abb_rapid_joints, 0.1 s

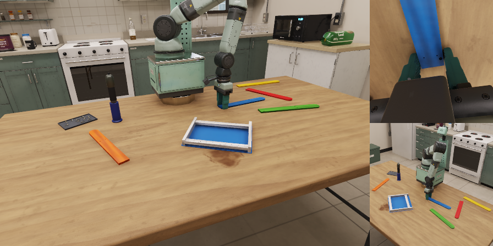R joints -58 56 -14 136 -46 -16 1, 213 174 14, 0 0 -100, 100 7 0, 41. Camera 1168 -337 431, -86 28 -43, 32 95 -4
MoveAbsJ [-57.8,56.0,-14.4,136.3,-46.4,-16.4,0.7], vmax, fine, tool0;
g_MoveTo 41.3;

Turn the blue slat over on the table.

g_MoveTo 38.4;
